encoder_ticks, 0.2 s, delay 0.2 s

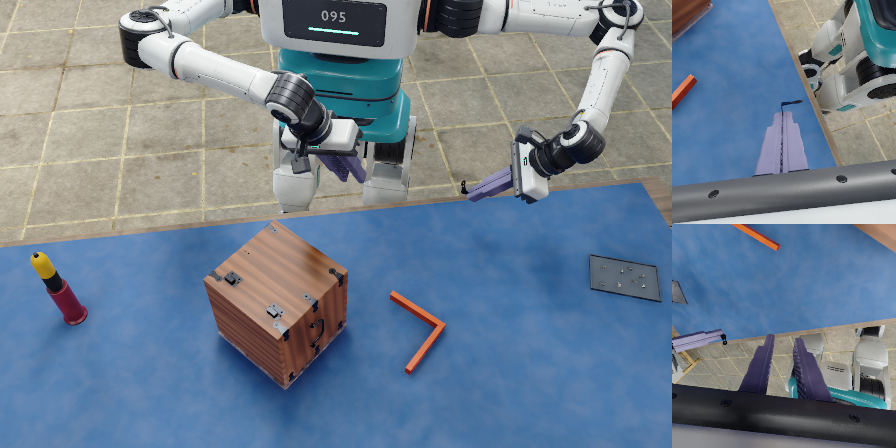R joints 101 13 -94 85 -55 76 -102, 388 79 275, -29 35 -89, -21 -93 -30, 26. L joints 96 98 -112 114 -58 75 -74, 282 331 153, -11 -61 -78, -97 -10 21, 0. Torso joints 378. Base. Camera 1166 181 1091, -62 -11 -78, -17 98 1
3202,2194,983,3016,1419,2913,890,26,3141,3166,774,3340,1389,2899,1201,0,378,0,0,2048

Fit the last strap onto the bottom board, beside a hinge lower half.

3200,2195,982,3018,1417,2909,893,26,3110,3031,772,3316,1564,2815,1173,0,378,0,0,2048
